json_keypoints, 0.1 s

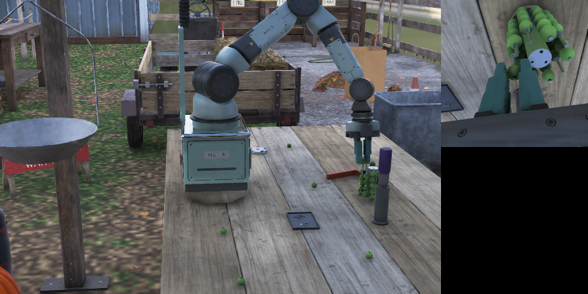R 465 -92 130, 2 -18 -98, 100 3 2, 16. Camera -119 -1804 694, 7 96 -28, 100 -8 0
{"arm": {"points": [461.9, -70.1, 247.8, 446.6, -92.2, 129.5, 483.0, -91.0, 130.1]}}

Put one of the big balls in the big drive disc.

{"arm": {"points": [462.0, -72.5, 247.0, 454.3, -93.4, 128.7, 474.5, -92.7, 129.0]}}
